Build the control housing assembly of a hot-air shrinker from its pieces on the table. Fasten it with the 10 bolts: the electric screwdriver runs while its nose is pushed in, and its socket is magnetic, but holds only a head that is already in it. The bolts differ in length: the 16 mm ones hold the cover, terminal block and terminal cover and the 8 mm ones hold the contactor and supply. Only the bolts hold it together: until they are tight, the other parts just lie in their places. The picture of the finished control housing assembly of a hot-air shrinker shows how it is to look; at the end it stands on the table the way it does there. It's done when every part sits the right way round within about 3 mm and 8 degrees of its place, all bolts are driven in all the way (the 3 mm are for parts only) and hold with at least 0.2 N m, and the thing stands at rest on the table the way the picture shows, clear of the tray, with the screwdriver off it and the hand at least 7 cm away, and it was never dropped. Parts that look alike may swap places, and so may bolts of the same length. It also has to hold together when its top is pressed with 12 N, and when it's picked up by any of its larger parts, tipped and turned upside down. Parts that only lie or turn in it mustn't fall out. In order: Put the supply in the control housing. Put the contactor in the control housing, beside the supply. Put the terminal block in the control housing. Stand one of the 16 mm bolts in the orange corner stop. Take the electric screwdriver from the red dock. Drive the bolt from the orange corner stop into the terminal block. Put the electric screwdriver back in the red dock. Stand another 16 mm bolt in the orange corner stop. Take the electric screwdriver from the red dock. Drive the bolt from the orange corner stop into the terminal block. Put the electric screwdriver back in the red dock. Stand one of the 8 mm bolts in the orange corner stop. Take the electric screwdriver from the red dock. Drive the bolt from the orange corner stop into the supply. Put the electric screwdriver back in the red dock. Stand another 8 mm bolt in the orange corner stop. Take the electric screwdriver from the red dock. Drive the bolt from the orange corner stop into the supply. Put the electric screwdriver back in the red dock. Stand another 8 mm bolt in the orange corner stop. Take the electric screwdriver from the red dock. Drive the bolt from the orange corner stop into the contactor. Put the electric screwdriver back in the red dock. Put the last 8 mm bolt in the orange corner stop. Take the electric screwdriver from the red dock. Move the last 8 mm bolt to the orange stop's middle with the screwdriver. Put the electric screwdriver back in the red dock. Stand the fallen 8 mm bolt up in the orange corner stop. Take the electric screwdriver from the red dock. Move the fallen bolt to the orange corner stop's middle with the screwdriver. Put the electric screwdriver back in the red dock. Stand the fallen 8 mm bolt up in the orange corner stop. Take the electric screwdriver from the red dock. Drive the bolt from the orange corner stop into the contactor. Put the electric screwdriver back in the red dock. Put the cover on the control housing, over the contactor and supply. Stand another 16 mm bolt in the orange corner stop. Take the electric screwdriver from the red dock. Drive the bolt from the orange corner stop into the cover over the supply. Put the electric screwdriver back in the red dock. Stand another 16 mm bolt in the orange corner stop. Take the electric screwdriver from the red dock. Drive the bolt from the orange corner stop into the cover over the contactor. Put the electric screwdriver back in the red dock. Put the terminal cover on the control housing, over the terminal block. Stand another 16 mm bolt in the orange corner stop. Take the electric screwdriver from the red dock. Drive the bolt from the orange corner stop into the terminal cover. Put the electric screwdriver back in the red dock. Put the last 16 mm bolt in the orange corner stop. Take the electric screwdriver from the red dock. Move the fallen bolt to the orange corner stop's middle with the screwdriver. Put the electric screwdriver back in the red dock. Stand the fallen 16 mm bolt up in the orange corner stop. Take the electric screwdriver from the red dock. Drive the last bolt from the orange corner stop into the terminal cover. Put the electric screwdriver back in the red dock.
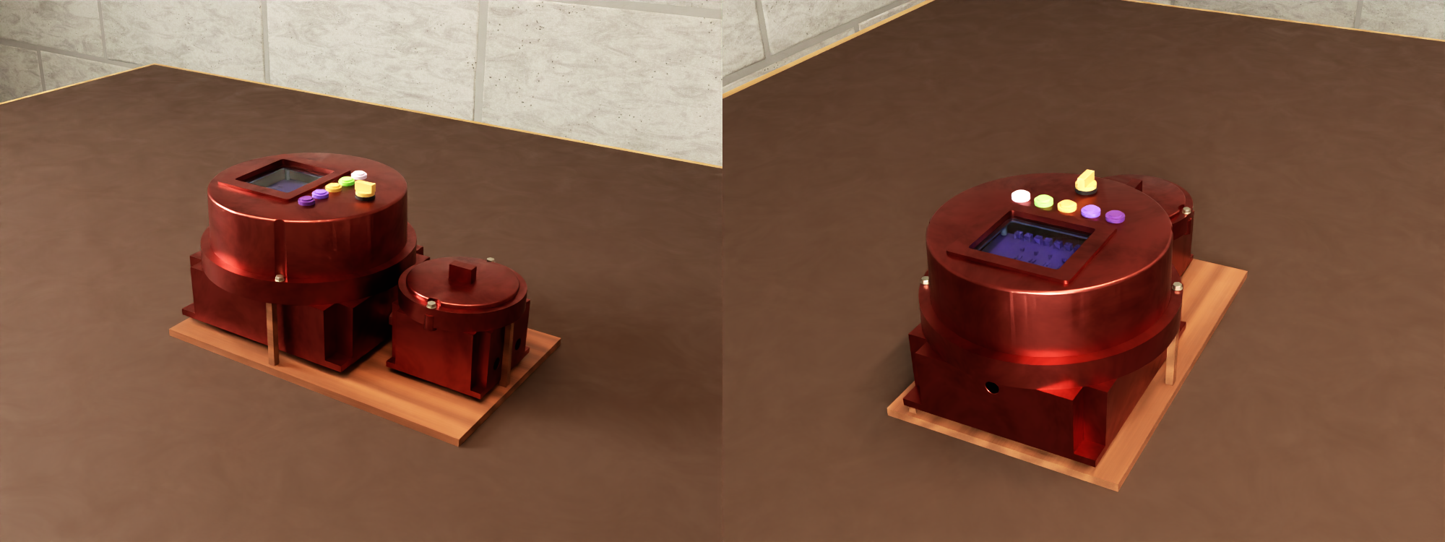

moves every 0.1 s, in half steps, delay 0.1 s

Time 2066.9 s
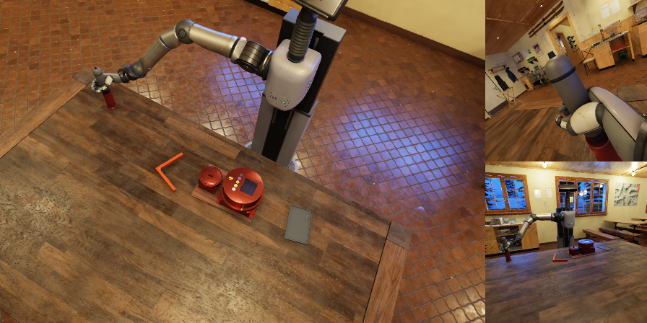C558 R370756485455525414412500547006t513534602i517551604m504554604r489551602e466698516

Rr500499500
Rt500501500r500499500
Ri500499500r500499500
Rm500499500r500499500
hold
Rt500503499i500499499
Rt500504499i500498499m500499500
Rt500505499
Rt500504499i500498500m500498500
Rt500504499i500497500r500499500
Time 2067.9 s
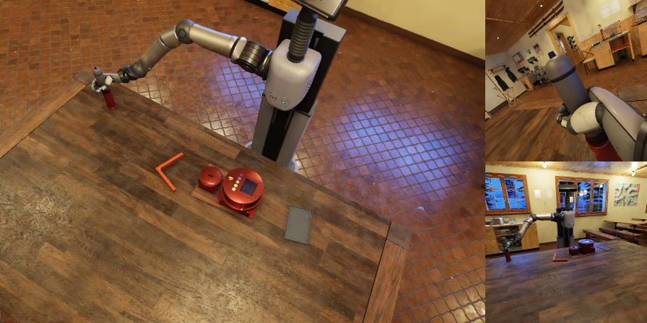C558 R370756485455525414412500547002t513536602i517549604m504552604r490549602e466698516

Rt501505498i500496499m500498499
Rt501506498i500495499m500498500r500498500
Rt501507497i500495498m500497499
Ri500495498
Rt501508497i499494498m500498499r500499500
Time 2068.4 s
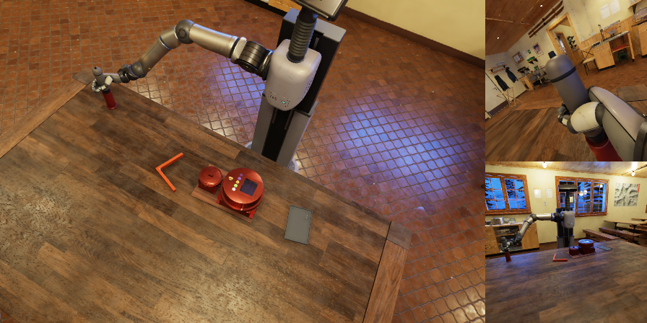C558 R370756485454525414412500547000t513539601i518547604m504549604r490547602e466698516

Ri499493498
Rt501509497m500499500
Rt502509496i500491497m500498500
Rt502511495i500490496r500499500
Rt502512494i499489495m500497499
Rt502512494i499489495
Rt503513494i499488495
Rt503514494m500498499
Rt504515493i499487495m500497499
Rt504516492i499486494r500499500
Ri500485493
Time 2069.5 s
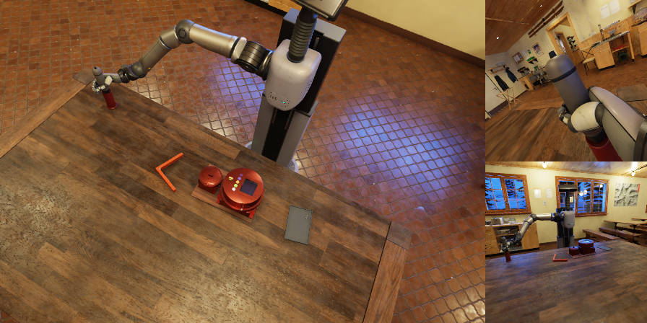C558 R370756485454525414412500547000t513541601i517547604m503545603r490546602e466698516

Rt504517490i501484492m500497498
Rt504518490i499484492m500496498
hold
Ri500484492
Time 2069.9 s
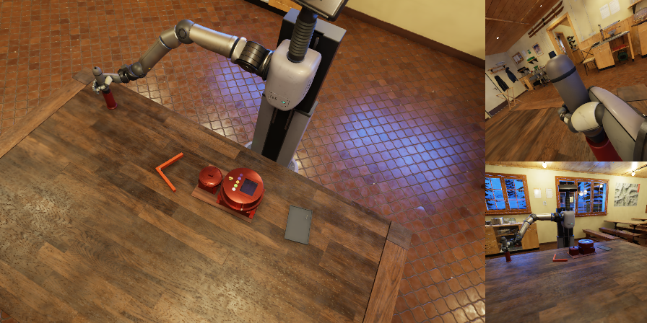C558 R370756485454525414412500547000t512543600i516546603m503545603r490545602e466698516

Rt506516491
R503490498t505512494i499488495m501498499r500499500
R503478501t504508497i498491497m501499500
R502458499500500500500t504506498i498492497m501500500r501496498
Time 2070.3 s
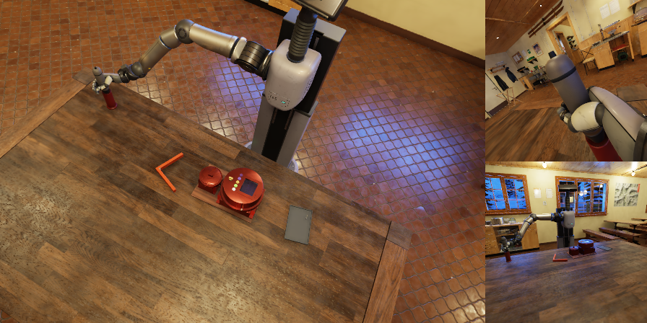C558 R370756485455525414412500547000t512543599i518546603m503545603r489545602e466697516

R503436498t504505499i500491497r500497499
R503420498t504504499i500492497m500501500r500499499
R503414501e504426457
R501414502t503504499r500501500
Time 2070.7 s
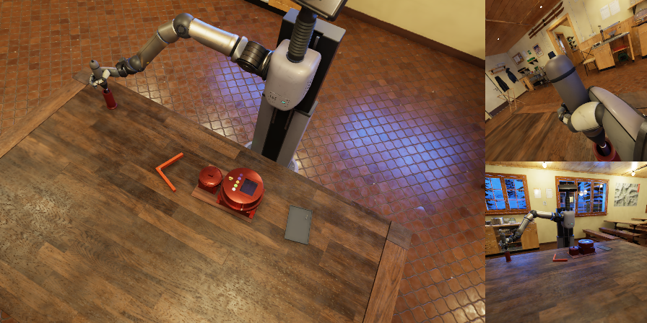C558 R370745485454524414412501547000t513541601i518547604m504545603r490543601e466688512

R502416499
R502428499t503503499i499493497e510450463
R503444501
R502464499
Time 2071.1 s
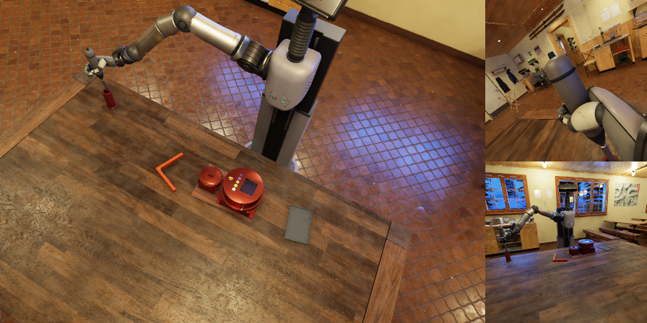C558 R370731486454524414412501547000t513540601i518546604m504546603r490544601e467676505

Ri499492497
hold
R504496500t504503500i500493498
hold
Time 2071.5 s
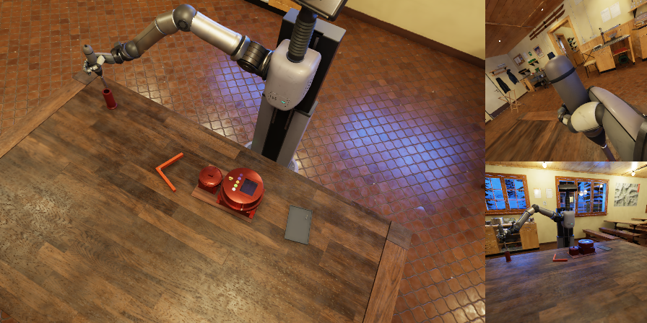C558 R370729486454524414412501547000t513540601i517546604m504546603r490544601e468674503

hold
R503496501502500499500
hold
Rt504505498
hold
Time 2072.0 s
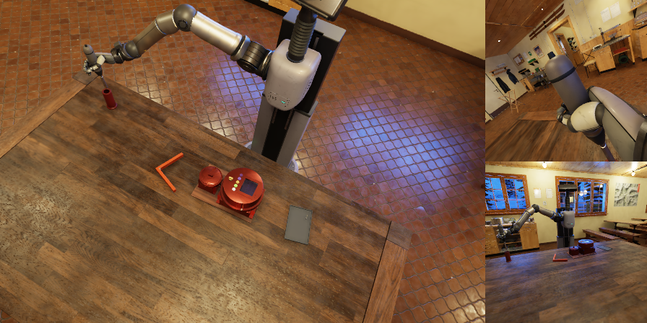C558 R370729486454525414412501547000t513538602i518546604m504546603r490544601e468673503

Ri499493497
Rt503505499
hold
hold
hold
hold
hold
hold
hold
hold
hold
hold
hold
hold
hold
hold
Rt504506498
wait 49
R505494497
R514490489503498501500
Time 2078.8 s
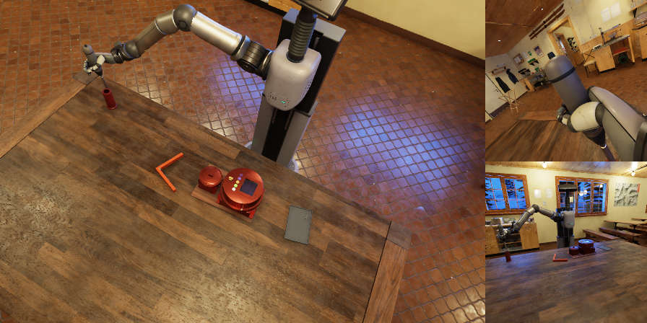C558 R370729486455525414412501547000t514538602i518546604m504546603r490544601e468673503

R524484478502494503500
R541476463502490503500
R556474449501488506500e516462473
R569476433501484506500e519456451
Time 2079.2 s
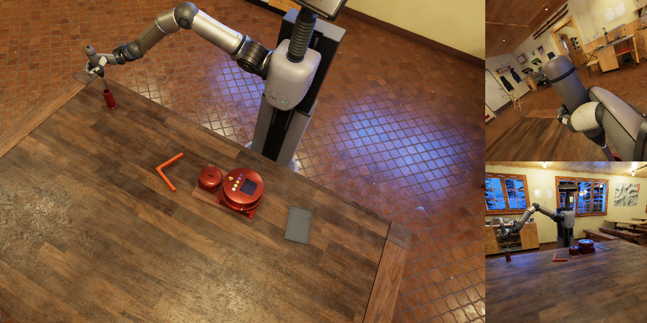C558 R374726481457525413410499544000t514538602i518546604m504546603r490544601e469670502

R581484422503482508500
R585496417503480508500
R587508416503480508500
R588520417503480508500
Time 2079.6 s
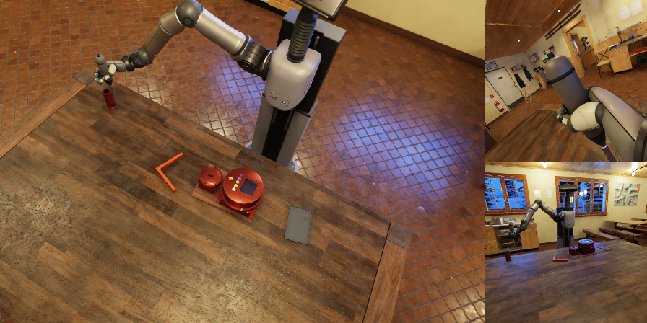C558 R388725467465524409406494534000t514538602i518546604m504546603r490544601e473662494

R589526416503480508500
R589526419501478509500
R589522419501478509500
R587516420501478509500
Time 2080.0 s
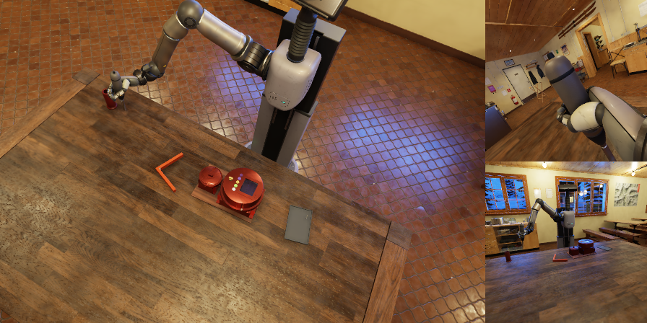C558 R403729452475523406403489523000t514538602i518546604m504546603r490544601e474661490

R586512418503478508500
R586510418503478508500e498502482
R587510416503480508500
R588510417503480508500
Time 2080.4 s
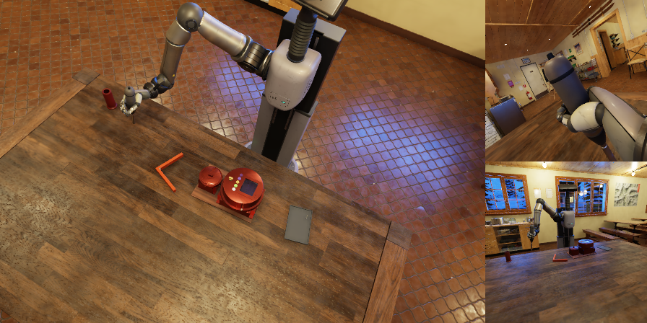C558 R418732437486523404402484510000t514538602i518546604m504546603r490544601e474661486

R589512416503480508500
R589516416503478508500
R588520415501480509500
R587522416501480509500
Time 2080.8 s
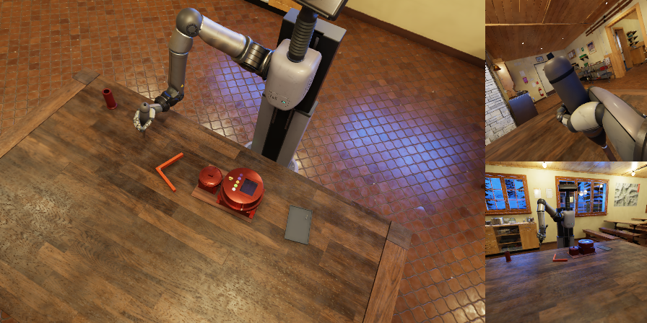C558 R434735421497523403402479498000t514538602i518546604m504546603r490544601e474662480

R585522417503480508500
R585520421503480508500
R581518426503480508500
R566522440501484506500
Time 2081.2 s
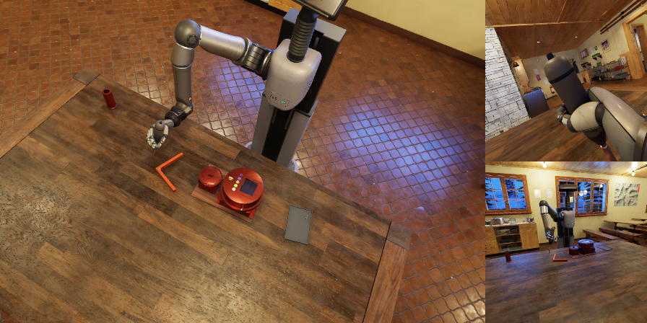C558 R449740406507524403404474486000t514538602i518546604m504546603r490544601e473666471

R548526456501488506500
R526530477
R511528491
R503518498
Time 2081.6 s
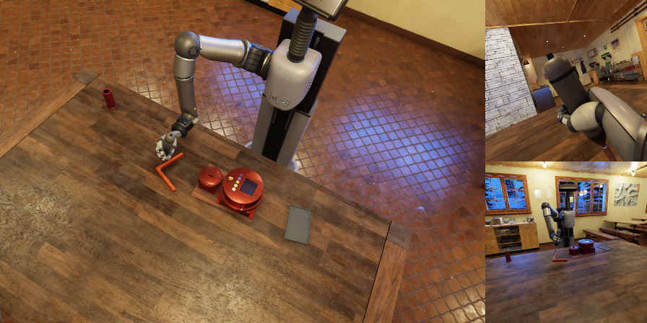C558 R456745398513524404406471480000t514538602i518546604m504546603r490544601e473672464

R503508501
hold
hold
hold
hold
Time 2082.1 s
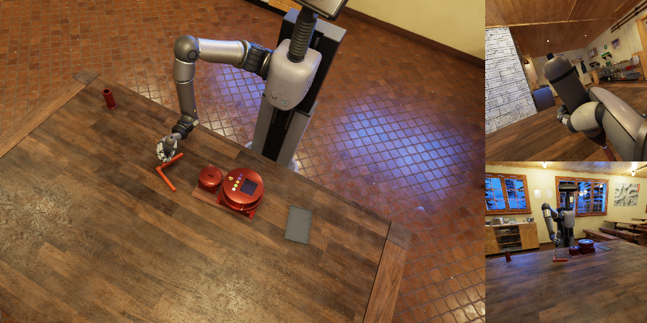C558 R456747398513524404406471480000t514538602i518546604m504546603r490544601e472675462

hold
hold
hold
hold
hold
hold
R503496501
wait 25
R502502503
R503512505498498501500
R499520506
R496522505497498499500
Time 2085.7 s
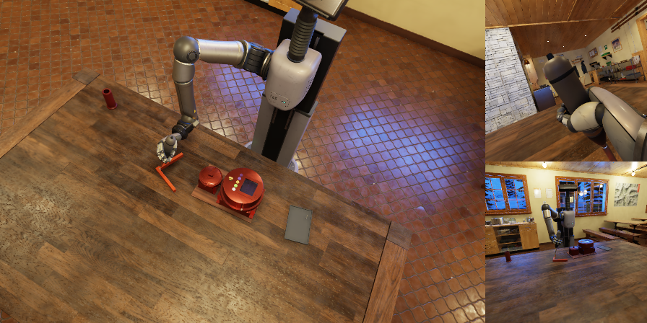C558 R456749399514524404407471480000t514538602i518546604m504546603r490544601e472675462

R495518503
R499508503500500500500
hold
R503496501
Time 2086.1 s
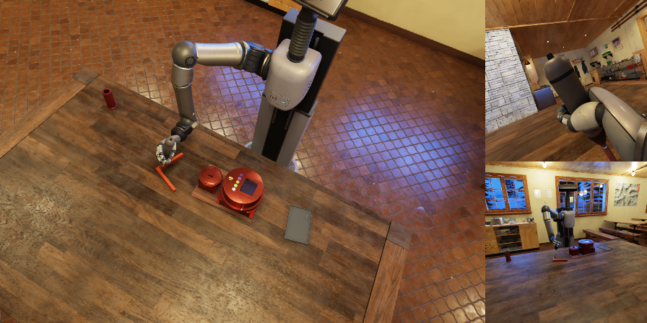C558 R455752399514522404407471479000t514538602i518546604m504546603r490544601e471680462

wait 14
R503498501
hold
R503500501
R503500501
R503502501
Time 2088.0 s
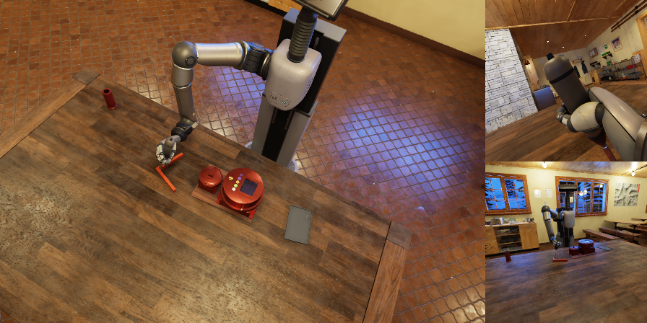C558 R455752399514523404407471480000t514538602i518546604m504546603r490544601e471680462

R503502501
R503502501
R503502501
R503502501
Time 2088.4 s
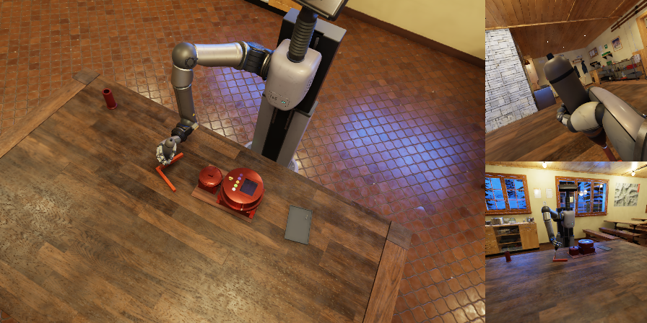C558 R455753399514522404407471480000t514538602i518546604m504546603r490544601e470681461

R503502501
R503496501
R500496500
hold
